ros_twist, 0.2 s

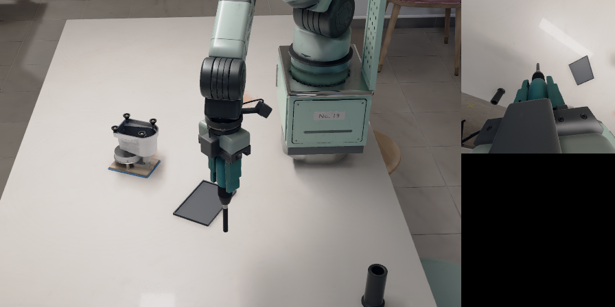R 260 491 260, 0 0 -100, 65 -76 0, 35. Camera 282 1589 1091, -3 -82 -57, -100 4 -1

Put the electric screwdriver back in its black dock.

twist: {linear: {x: -0.197, y: 0.108, z: -0.014}, angular: {x: 0.00, y: 0.00, z: 0.00}}
gripper: {position: 0.000}
